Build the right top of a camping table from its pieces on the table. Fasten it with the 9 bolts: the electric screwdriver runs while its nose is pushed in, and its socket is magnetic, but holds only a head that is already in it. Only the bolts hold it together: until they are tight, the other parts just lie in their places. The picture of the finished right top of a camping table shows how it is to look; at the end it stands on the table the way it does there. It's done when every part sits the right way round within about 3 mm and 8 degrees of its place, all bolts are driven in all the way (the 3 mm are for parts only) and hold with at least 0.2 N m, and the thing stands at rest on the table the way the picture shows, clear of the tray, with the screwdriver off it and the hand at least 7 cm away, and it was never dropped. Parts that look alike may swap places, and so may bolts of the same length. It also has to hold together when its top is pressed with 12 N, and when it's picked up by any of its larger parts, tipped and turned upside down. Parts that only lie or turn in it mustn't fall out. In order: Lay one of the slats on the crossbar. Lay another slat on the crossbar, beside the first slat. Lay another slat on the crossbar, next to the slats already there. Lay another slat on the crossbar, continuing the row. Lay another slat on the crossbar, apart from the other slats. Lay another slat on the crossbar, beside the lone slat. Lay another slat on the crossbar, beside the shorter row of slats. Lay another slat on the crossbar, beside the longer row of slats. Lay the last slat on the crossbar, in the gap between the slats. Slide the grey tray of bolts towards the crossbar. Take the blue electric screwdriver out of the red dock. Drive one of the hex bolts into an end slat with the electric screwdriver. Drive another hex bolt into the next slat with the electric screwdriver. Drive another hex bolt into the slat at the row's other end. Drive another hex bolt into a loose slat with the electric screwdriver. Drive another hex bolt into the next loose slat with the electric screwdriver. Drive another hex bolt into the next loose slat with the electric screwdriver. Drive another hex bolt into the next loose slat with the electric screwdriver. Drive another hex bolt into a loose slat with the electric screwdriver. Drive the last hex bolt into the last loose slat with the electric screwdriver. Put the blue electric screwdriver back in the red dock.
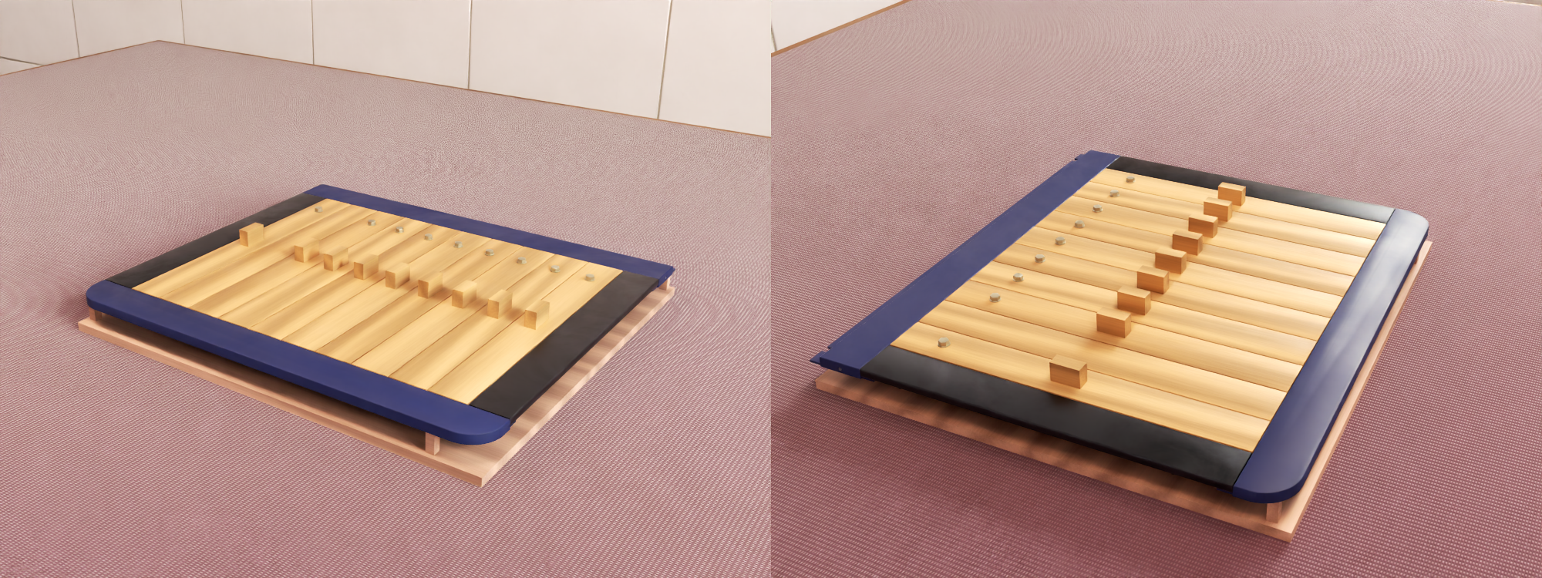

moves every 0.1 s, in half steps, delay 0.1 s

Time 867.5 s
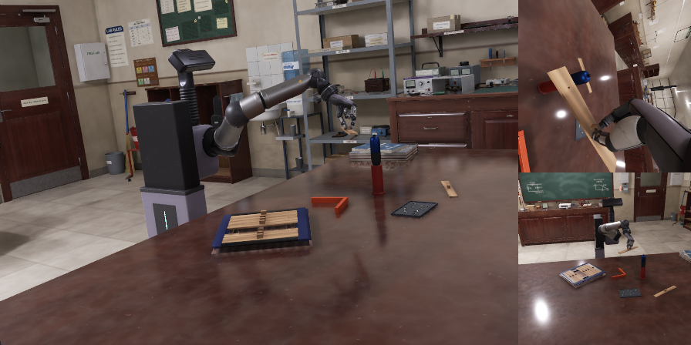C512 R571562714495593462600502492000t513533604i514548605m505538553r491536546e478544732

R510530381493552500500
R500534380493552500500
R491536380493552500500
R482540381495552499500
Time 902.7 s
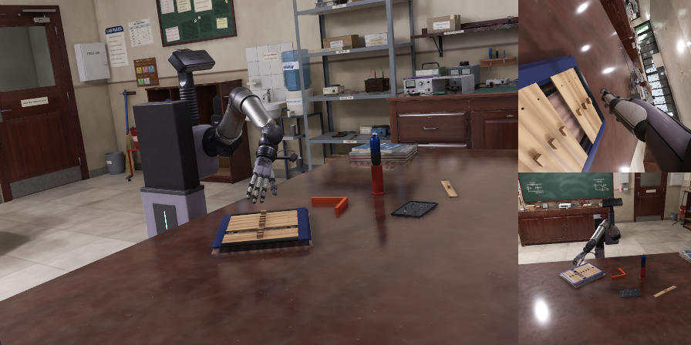C512 R491598651466594500491496401012t556575572i525596599m504602605r484597600e482532742

hold
B504500500
B513500500
B526501500
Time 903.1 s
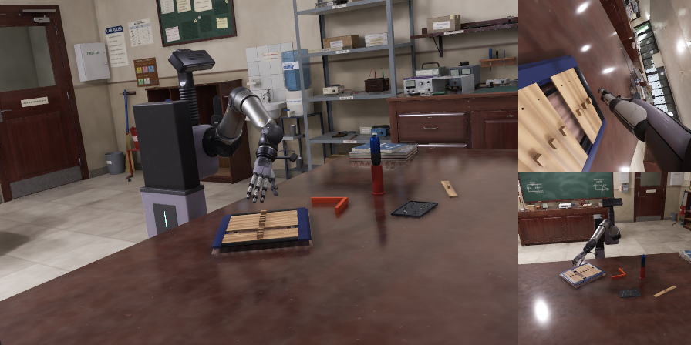C512 R492598651466594500491496400016t558574573i525599598m504605604r484599599e483532742

B538501500
B549501500
B557501499
B562501499
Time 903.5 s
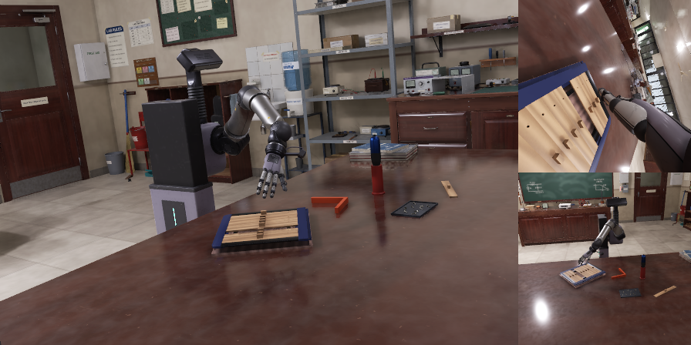C512 R501598664466594499491496401016t558574573i525599598m504605604r484599599e492532754

B563501500
B562501500
B559501500
B553501500
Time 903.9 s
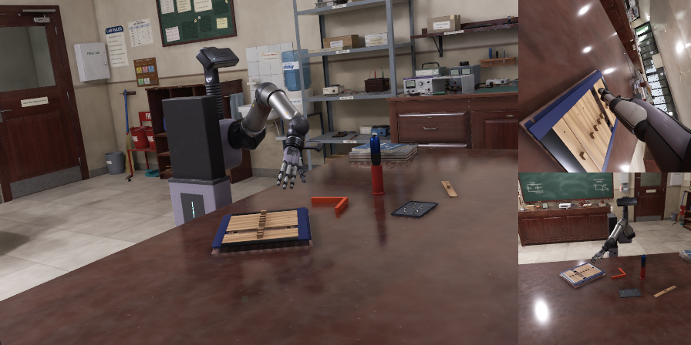C512 R517598685466594499491496401016t558574573i525599598m504605604r484599599e508532776

B544501500
B533501500
B520501500
hold
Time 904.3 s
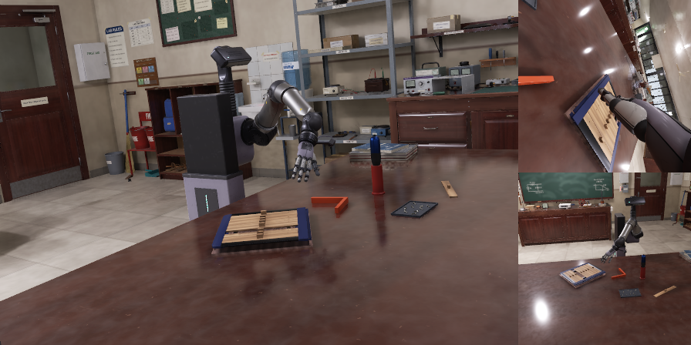C512 R529598701465594499491496401016t558574573i525599598m504605604r484599599e520532791

hold
hold
hold
hold
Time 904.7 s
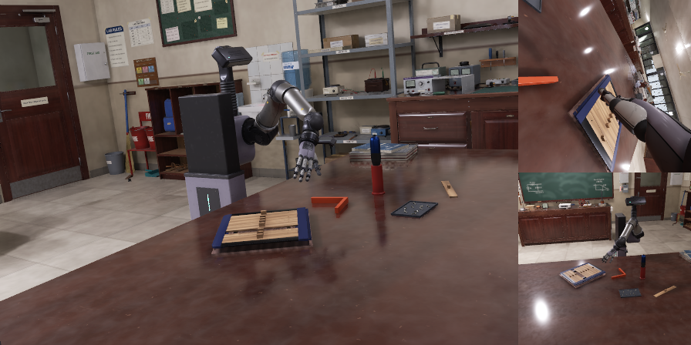C512 R529598702466594500491496401016t558574573i525599598m504605604r484599599e521532793

hold
hold
hold
hold
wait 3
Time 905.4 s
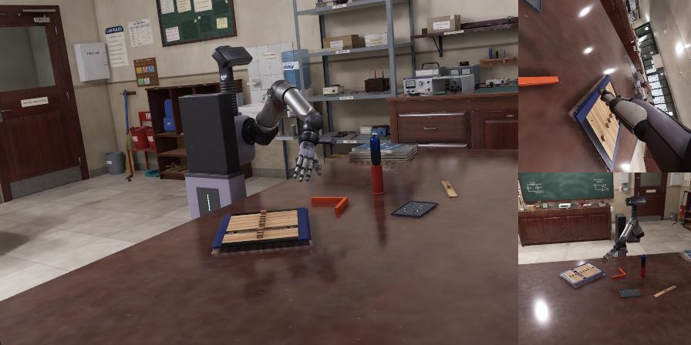C512 R530598702466594500491496401016t558574573i525599598m504605604r484599599e521532793

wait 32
B500499500
B500492499
B500482499
B500480499
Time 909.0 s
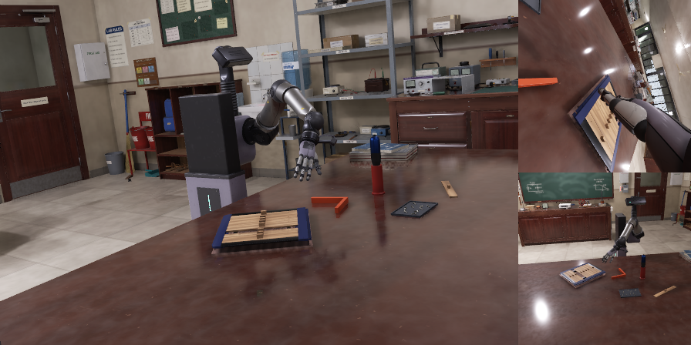C512 R532597700466594499490496401016t558574573i525599598m504605604r484599599e523533790

B500488499
hold
hold
hold
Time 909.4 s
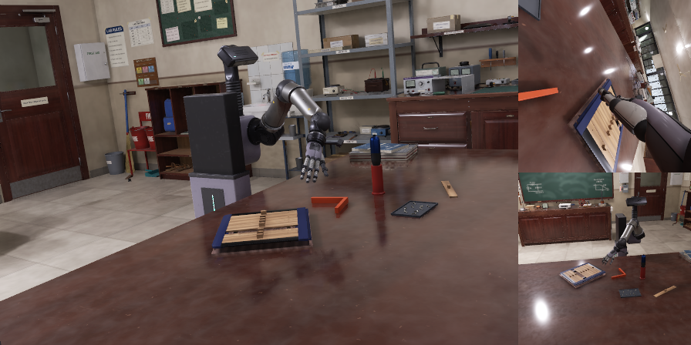C512 R534598698466594500490496401016t558574573i525599598m504605604r484599599e526532788

hold
hold
hold
hold
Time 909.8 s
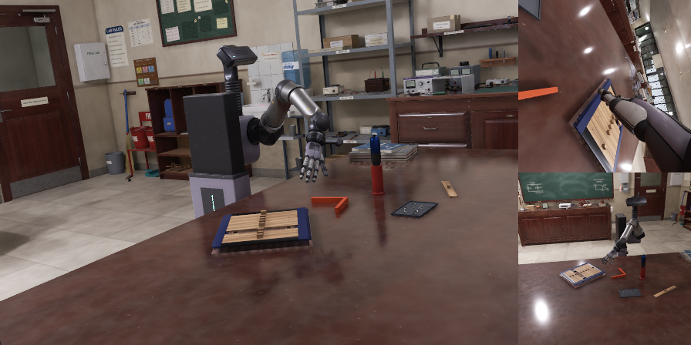C512 R534598698466594500490496401016t558574573i525599598m504605604r484599599e526532788

hold
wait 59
R500490512500498500500
R500478523500494500500e511478523
R501458546499488503500e519456552
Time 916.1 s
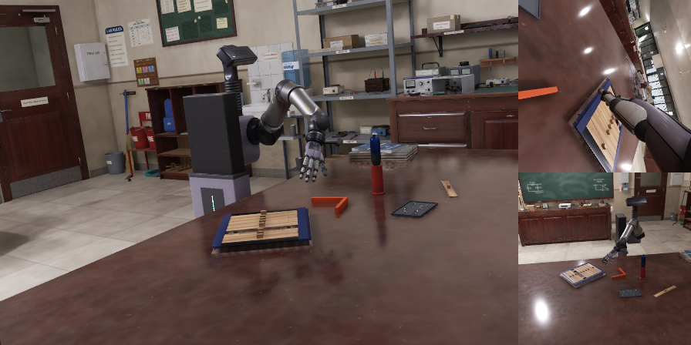C512 R534598698466594500490496401016t558574573i525599598m504605604r484599599e526532789

R503438568499484503500e529440581
R515422584499478503500e547438604
R530414591500476500500e572454622
R555414586499474498500e584476620
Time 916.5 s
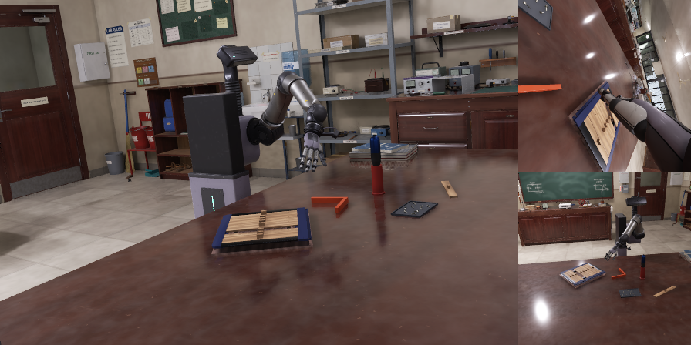C512 R535590707465593496499496400016t558574573i525599598m504605604r484599599e530524800

R579420574499474498500e582496605
R600430560500476496500e572510583
R617440545500476493500e565520559
R628452532499478491500e561532541
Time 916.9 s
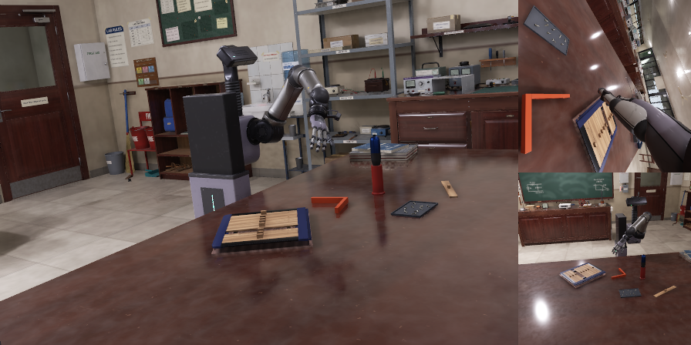C512 R546577719466594491513495401016t558574573i525599598m504605604r484599599e543521818

R633462521498480489500e555538523
R634470514498482489500
R633476510498482489500
R633482505497482488500
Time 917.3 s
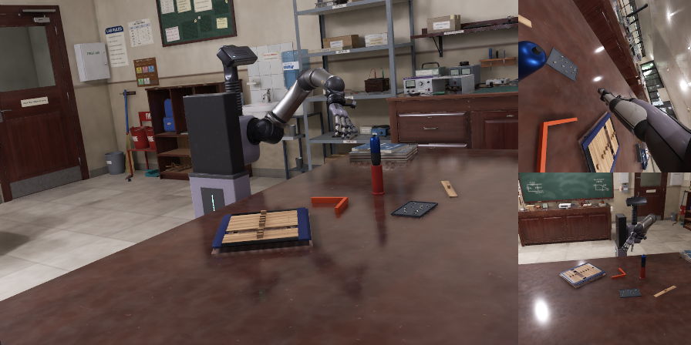C512 R567570723472595487524493403016t558574573i525599598m504605604r484599599e552526823

R633490501496482486500
R634494500496482486500
R636500499497482483500
R633504498496482481500
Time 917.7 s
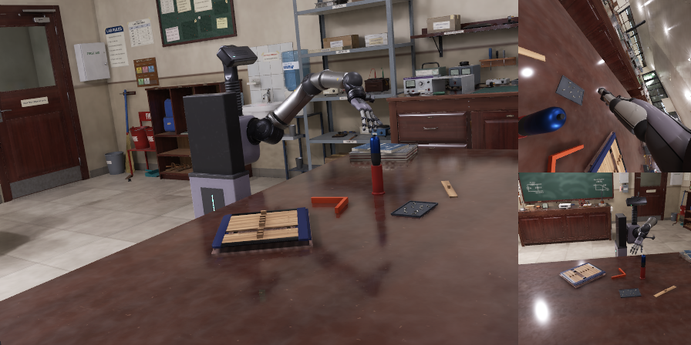C512 R588568724479596483533490406016t558574573i525599598m504605604r484599599e555531819

R632508499495482480500
R628516501495480480500
R628526501494480478500
R625540503493478476500
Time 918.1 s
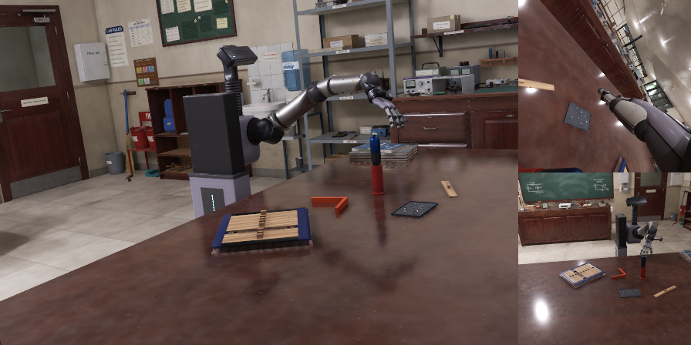C512 R610569723491597479541485410016t558574573i525599598m504605604r484599599e558539812

R621550505491478473500
R614564512490476471500
R605574517488474468500
R592588522487472466500
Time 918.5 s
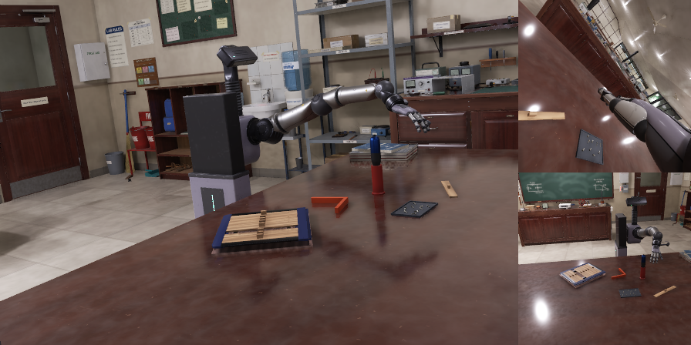C512 R630577724506597475549475416016t558574573i525599598m504605604r484599599e561552804

R579600523486472464500
R562612526486472464500
R548622527486472464500
R534622526489476469500
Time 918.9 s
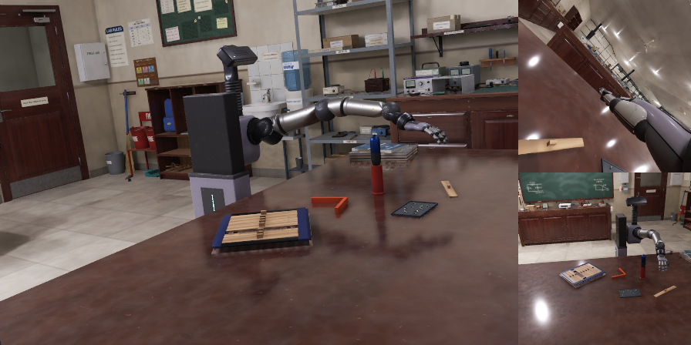C512 R645592727528591471555460427016t558574573i525599598m504605604r484599599e564557806

R522616522491482477500
R513606518494488485500
R507602512
R502588508
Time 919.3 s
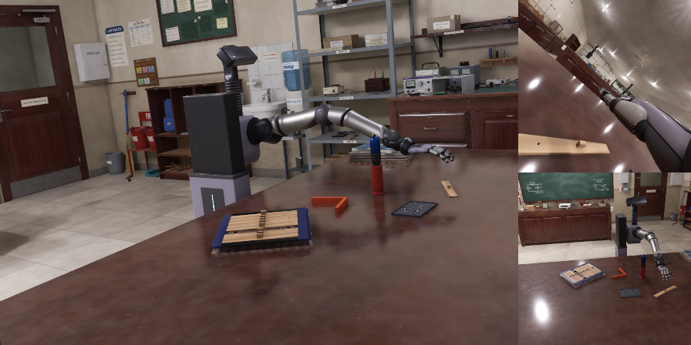C512 R650613730545584470556447436016t558574573i525599598m504605604r484599599e562565800

R500572504
R499548503
hold
hold
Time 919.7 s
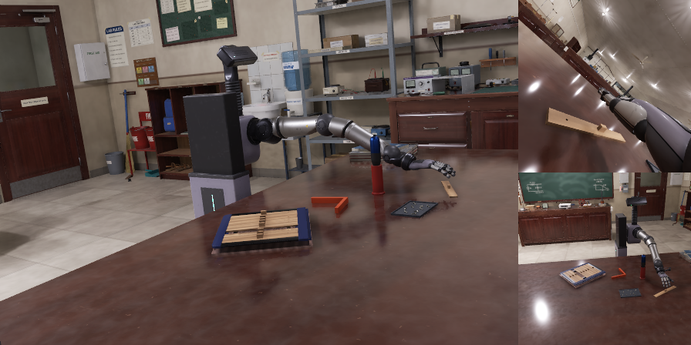C512 R650624730546584470556447437016t558574573i525599598m504605604r484599599e562572799

R497502502
hold
R497498502
hold
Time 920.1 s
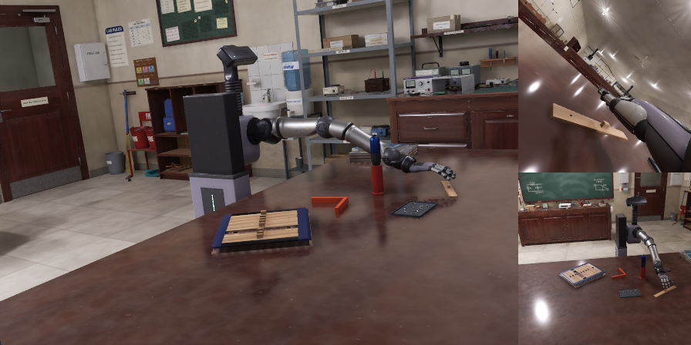C512 R650625730546584470556447436016t558574573i525599598m504605604r484599599e562573798

hold
hold
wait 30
R497510499
R498526497
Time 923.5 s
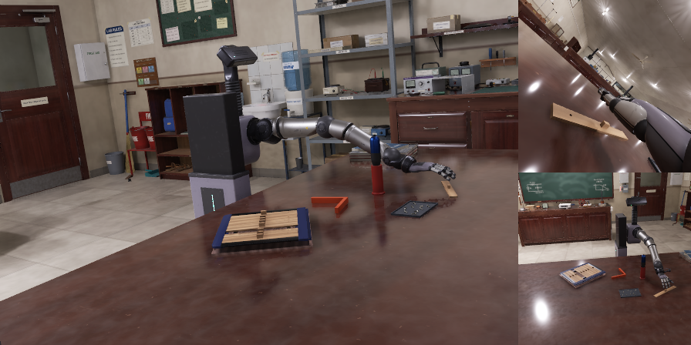C512 R650625730546584470556447436016t558574573i525599598m504605604r484599599e562573798

R497540495
R497542495
R490532499
R486518508
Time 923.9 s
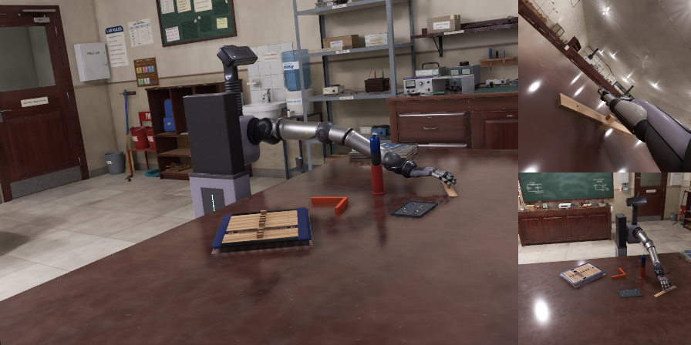C512 R650630730546584470556447436016t558574573i525599598m504605604r484599599e561580797

R479506524
R473500537502500499500
R462498546e517418529
R456498551
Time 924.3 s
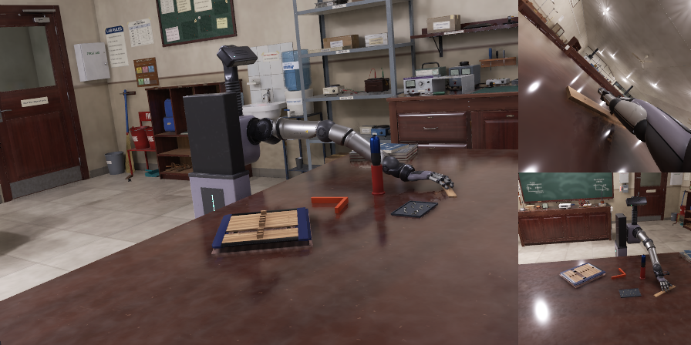C512 R648633732546584470556447437017t558574573i525599598m505606603r484600599e562575798

R452498556
R453498558
R453498558m500498501
R453498558r500499501
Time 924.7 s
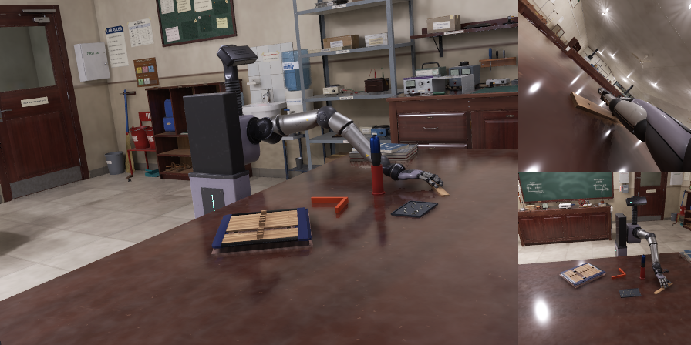C512 R641633740546584470556447436017t558574573i525599598m505607603r484600599e564562803

R453500558r500498501
R452500556e499458526
R456500551
R462500546
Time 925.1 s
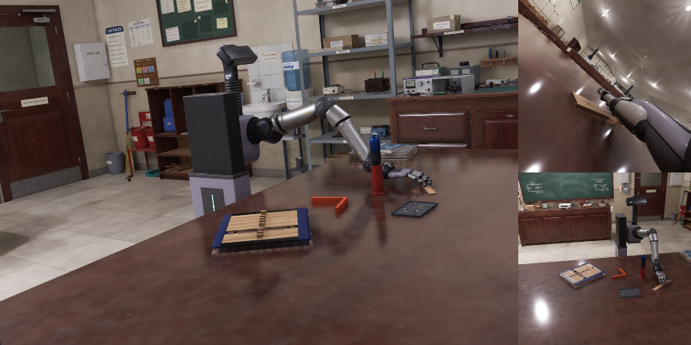C512 R634633749546584470556447436016t558574573i525599598m505606603r483600599e564554807

R476494530
R488484514
R497466502r501499500
R499446498
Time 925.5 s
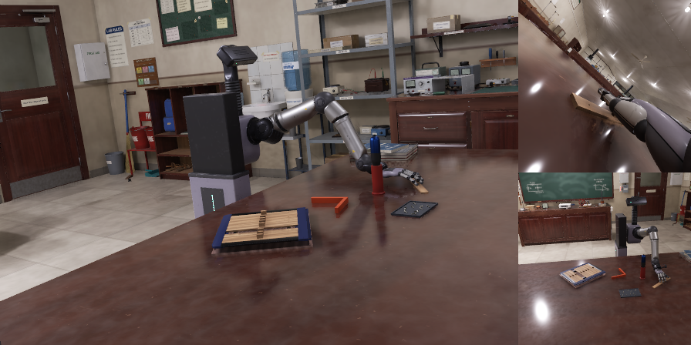C512 R629632755546584471556447436016t558574573i525599598m505605604r483599599e563549810

R500426500m500501500r500501500e486454524
R500410500r500501500
R498402501
R498398504
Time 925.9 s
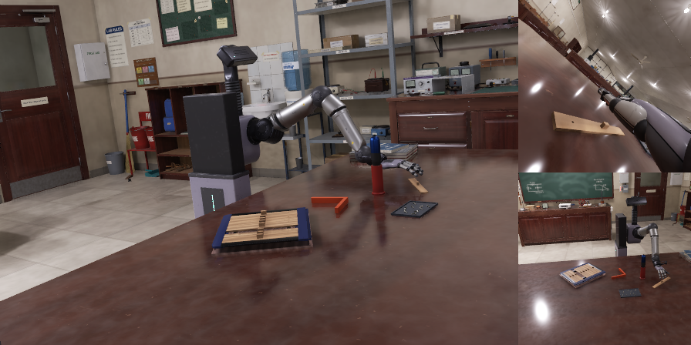C512 R629620755546584471556447436016t558574573i525599598m505606604r484599599e560540814

R497410502
R499430503
R498456501
hold
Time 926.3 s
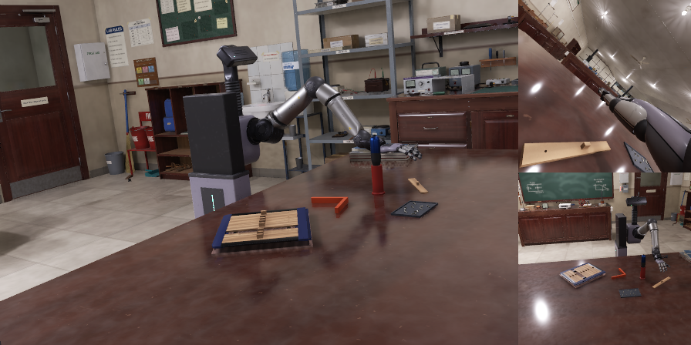C512 R629608755546584471556447436016t558574573i525599598m505606604r484599599e556533817

hold
hold
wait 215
R499492503
R499482503
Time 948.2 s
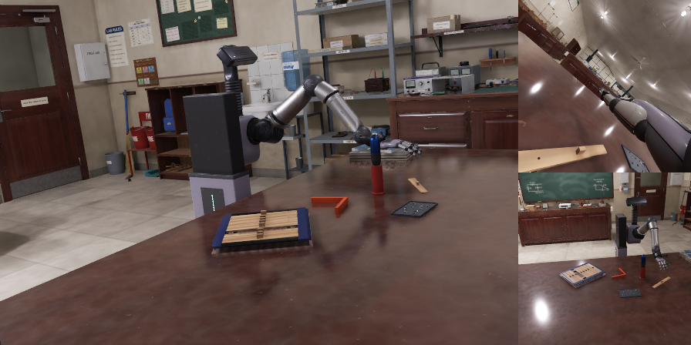C512 R629605755546584471556447436016t558574573i525599598m505606604r484599599e555532817

R499476503
R498480501
hold
hold
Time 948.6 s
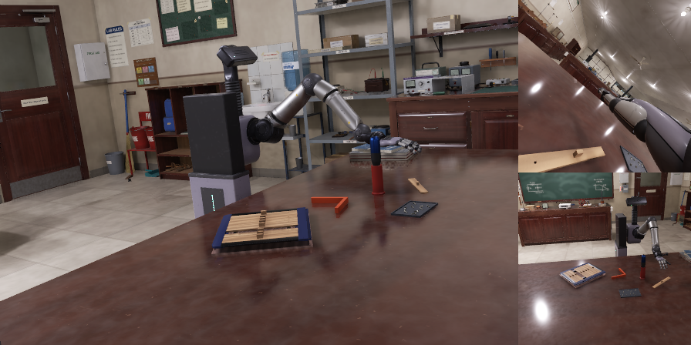C512 R629603755546584471556447436016t558574573i525599598m505606604r484599599e554530818

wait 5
Rt501498501m500499500
Rt505482512i496498502m499481504r501492502
Rt495454527i491494504m499449495r504466502
Rt469430531i491492506m500438474r507439480
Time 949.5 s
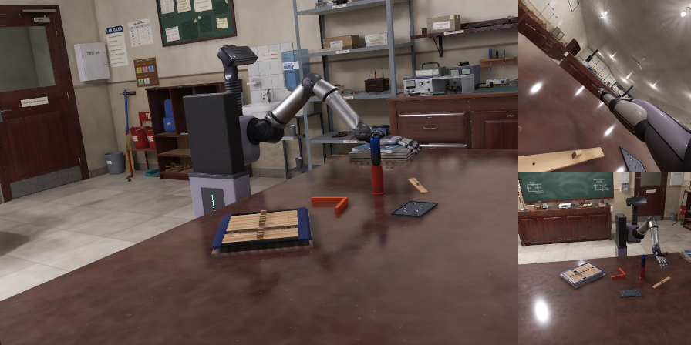C512 R629602755546584471556447436019t561565579i523598599m504595607r484594600e554530818

Rt456434520i492492504m501453457r506446461
Ri495495502m502479464r504469456
Rt480477498m501494484
Rt489491497m500498494
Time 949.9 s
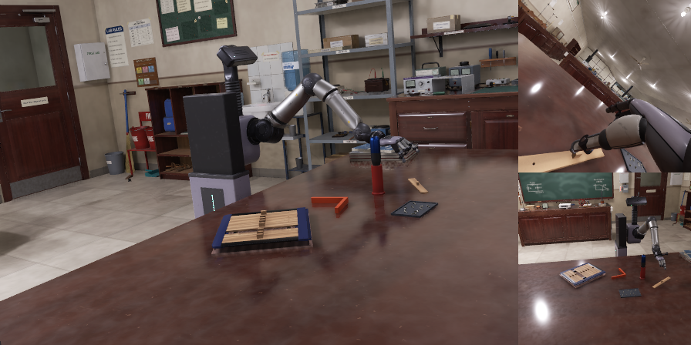C512 R629602755546584471556447436053t524499606i514590603m505538569r491534567e554530818

Rm500500497r500500497
hold
hold
hold
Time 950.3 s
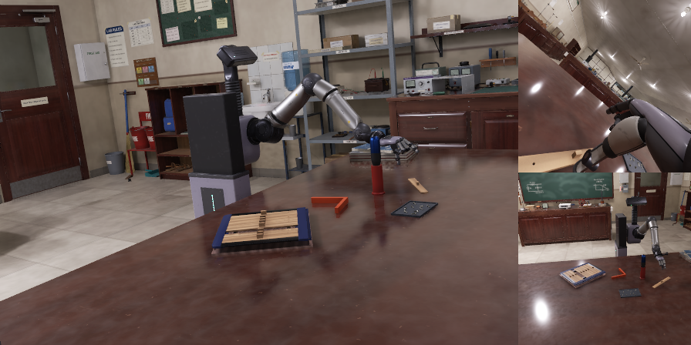C512 R629602755546584471556447436061t513490603i513589603m505537563r491533556e554530818

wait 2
Rt500505502i500494502
R502500499499494505500i500490503r500500499
R504502495498488513500t500512503i500483503m500500498r500500498
R507504489497480523500t500523503i501474502m500500497r500500497
R509504483498474532500t501530501i502469498
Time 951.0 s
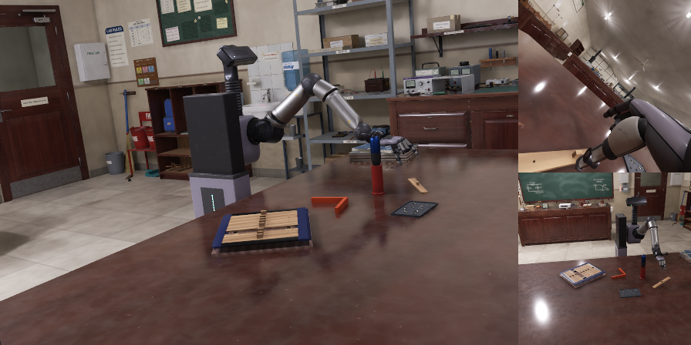C512 R629603754544586472560449439046t513498606i513576607m505537562r491534555e553530817

R510506478496470537500t501535497i502468493m500500497r500500497
R510508478495468538500t502533489i504468484m500500497
R510510478493468539500t499498498i498506501m500500502r500500503
R510508478490468538500t499492500i498513505m500500502
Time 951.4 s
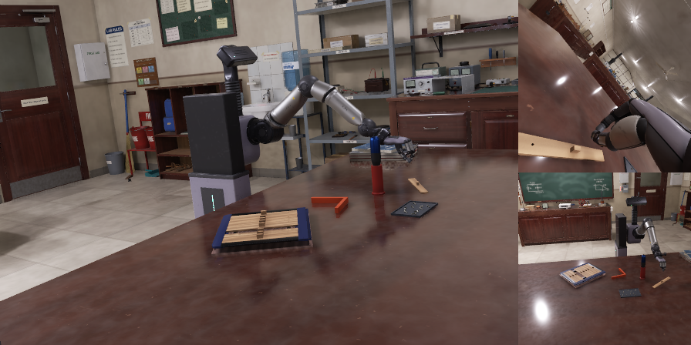C512 R631604751530592476578462451000t514533603i515540599m505537558r491534552e550532808

R510508478487468538500
R509508481486468539500m500500502
R510510482485468537500
R512512481484468535500
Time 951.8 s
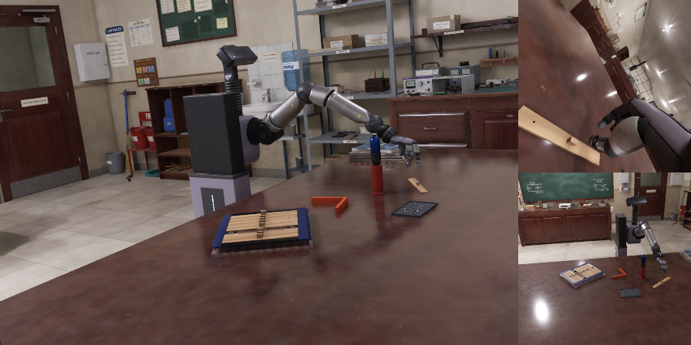C512 R632606747514595474592478468008t513525604i513553605m505537561r491534556e547537798

R510516482483468533500
R510522482483470531500
R507532489488478523500
R504538495
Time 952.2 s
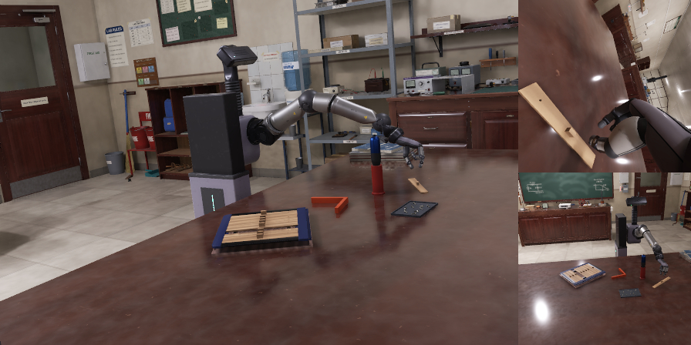C512 R634609744502594466599493486008t513525604i513554605m505537562r491534556e548545793

R503532501
hold
hold
hold
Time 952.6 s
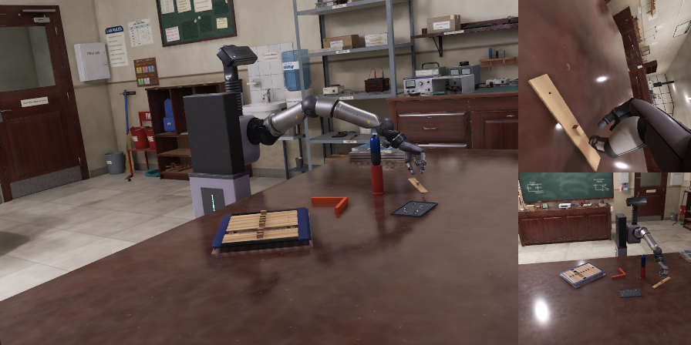C512 R634614743499594465599497490008t513525604i513554605m505537562r491534556e550550792

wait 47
R498500501
R498508504
R498522504
R499534505498498501500
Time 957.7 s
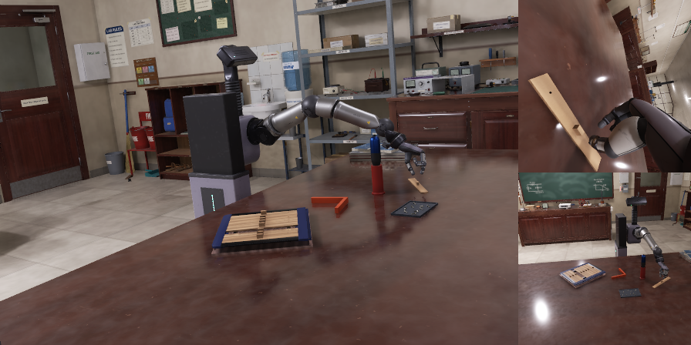C512 R634615743499594465599497490008t513525604i513554605m505537562r491534556e550550792

R499542505
R499540505
R499534505
R499524505
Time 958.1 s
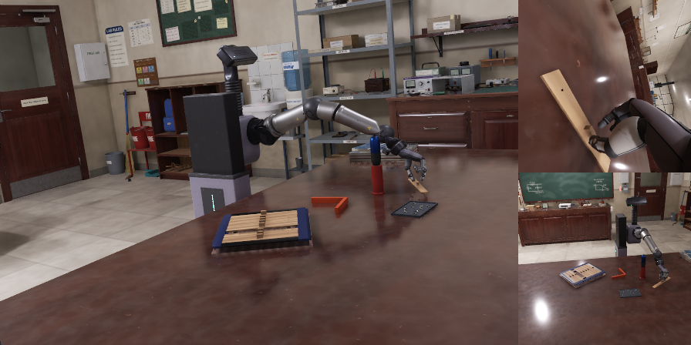C512 R634621743499593464600497491008t513525604i513554605m505537562r491534556e551553791

hold
hold
hold
Rt500502500i500498500
Rt500504500i500496500
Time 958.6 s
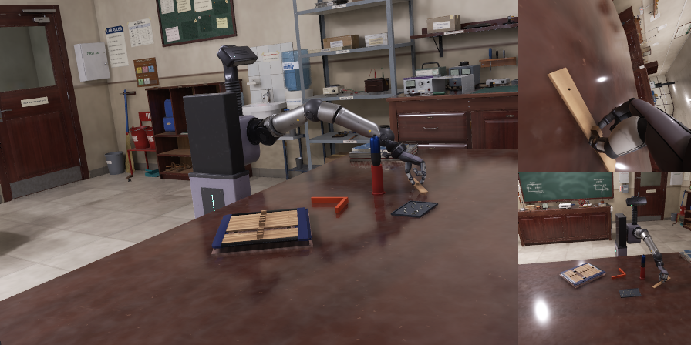C512 R634624744499593464600497491008t513525604i513554605m505537562r491534556e552554791

Ri500495500
Rt499504500i500495500
Rt499503500i500495500
Rt500502500i501495500
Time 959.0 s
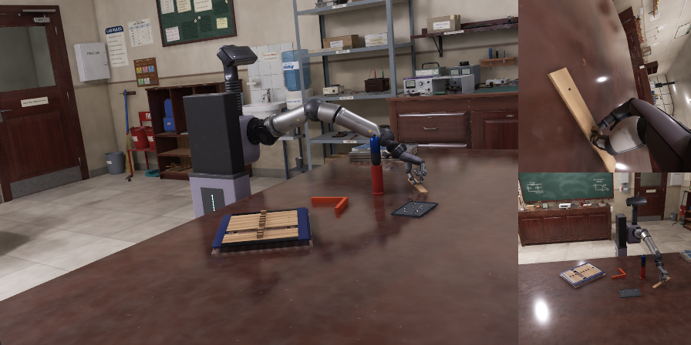C512 R634624744499593464600497491002t513529604i513549606m505537562r491534556e552554791

Rt500498500
Rt501504499i501495498r500500499
Rt501509497i501492496m500500498r500500498
Rt501513496i501490496m500500497r500500497
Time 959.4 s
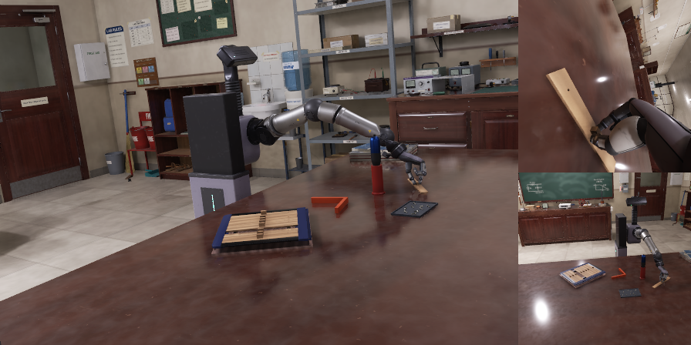C512 R634624744499593464600497491000t513528604i514546605m505537562r491534555e552554791

hold
Rm500500497r500500498
Ri502490496r500500498
Rm500500497r500500498
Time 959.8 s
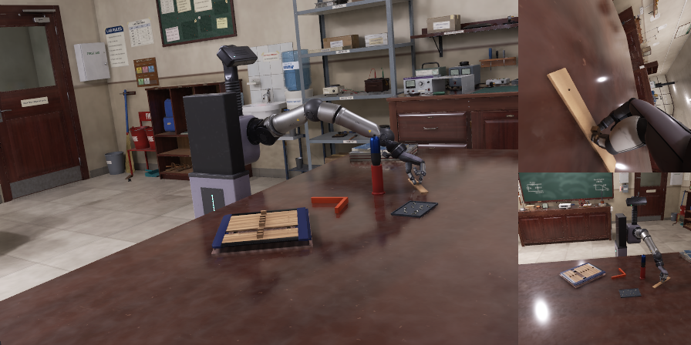C512 R634624744499593464600497491000t512530604i514546605m505537558r491534552e552554791

Rr500500498
Rm500500497r500500498
Rr500501498
Rm500500498r500501498
Rm500500498r500501498
Rt502511496m500501498
Rr500501499
Rr500501499
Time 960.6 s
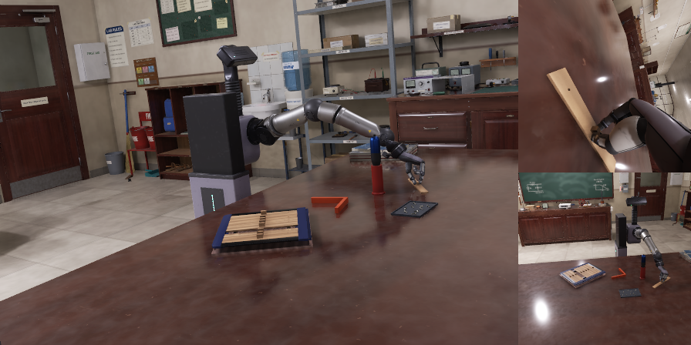C512 R634624744499593464600497491000t513531604i514546605m505538553r491535547e552554791

Rr500501499
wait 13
R499492503
R499478503
R499456503
R498430504
